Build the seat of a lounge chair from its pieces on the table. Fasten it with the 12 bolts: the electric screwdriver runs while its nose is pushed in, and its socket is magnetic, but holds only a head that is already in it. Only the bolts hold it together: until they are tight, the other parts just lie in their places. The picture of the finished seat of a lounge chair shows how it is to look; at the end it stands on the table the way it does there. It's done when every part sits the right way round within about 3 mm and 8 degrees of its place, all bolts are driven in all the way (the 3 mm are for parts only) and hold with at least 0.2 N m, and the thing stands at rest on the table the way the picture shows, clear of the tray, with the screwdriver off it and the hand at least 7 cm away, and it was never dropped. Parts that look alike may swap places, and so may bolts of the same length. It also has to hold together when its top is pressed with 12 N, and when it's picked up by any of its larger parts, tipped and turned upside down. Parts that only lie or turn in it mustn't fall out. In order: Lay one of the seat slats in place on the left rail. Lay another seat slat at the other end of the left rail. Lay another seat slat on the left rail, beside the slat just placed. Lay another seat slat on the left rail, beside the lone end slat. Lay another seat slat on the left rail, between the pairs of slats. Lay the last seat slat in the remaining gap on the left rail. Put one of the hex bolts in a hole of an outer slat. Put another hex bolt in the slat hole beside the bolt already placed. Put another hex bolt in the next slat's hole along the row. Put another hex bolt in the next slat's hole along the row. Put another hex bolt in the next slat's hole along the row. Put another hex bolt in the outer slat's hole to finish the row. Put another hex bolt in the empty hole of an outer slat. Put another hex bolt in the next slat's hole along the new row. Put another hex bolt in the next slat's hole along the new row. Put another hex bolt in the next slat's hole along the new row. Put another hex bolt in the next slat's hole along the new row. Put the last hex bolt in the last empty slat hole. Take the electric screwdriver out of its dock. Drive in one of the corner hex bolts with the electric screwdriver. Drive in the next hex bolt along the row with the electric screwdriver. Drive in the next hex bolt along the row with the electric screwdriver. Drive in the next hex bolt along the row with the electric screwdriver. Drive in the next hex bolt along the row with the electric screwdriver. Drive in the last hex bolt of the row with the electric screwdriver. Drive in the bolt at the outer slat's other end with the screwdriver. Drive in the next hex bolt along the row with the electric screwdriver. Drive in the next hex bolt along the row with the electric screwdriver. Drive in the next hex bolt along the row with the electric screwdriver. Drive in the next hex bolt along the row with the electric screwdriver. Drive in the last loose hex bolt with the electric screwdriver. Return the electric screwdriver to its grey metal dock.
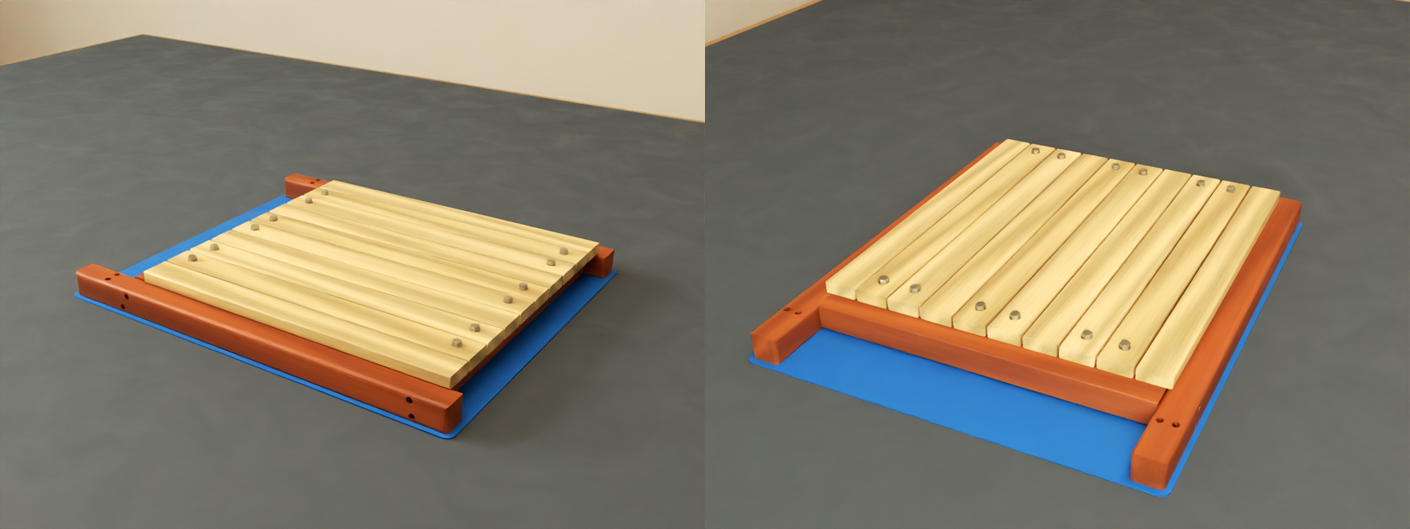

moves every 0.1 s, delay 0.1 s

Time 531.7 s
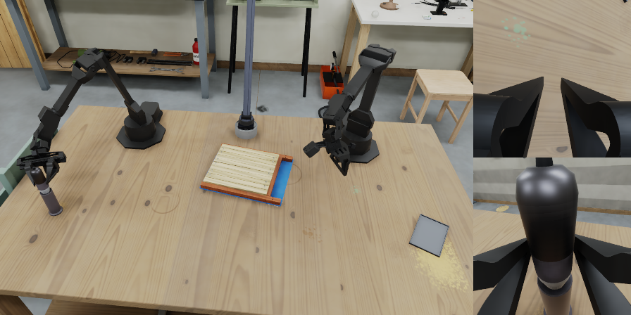C541 R339713457531529409406498467036 L591718479527593475512471405016

L514479497510462528500
L508479496507469524500
L504481496504477519500
L500484496501486513500
L499486496499492508500
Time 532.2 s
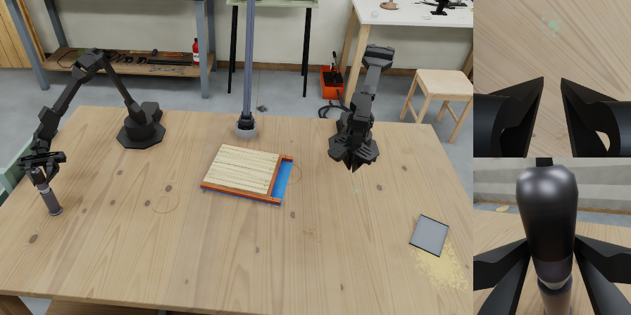C541 R339713457531529409406498467036 L596714479506600495554493416016

hold
L498489496497498503500
L499489495
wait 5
R499490496497500502500
R499482496496500502500
R498472496494500502500
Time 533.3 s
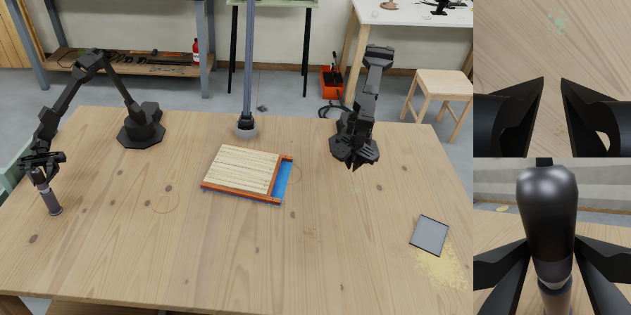C541 R339713457531529409406498467036 L596714479503600496556495417016

R498464496
R498457497494501502500
R498446497
R498438497
R498431497
R499425497
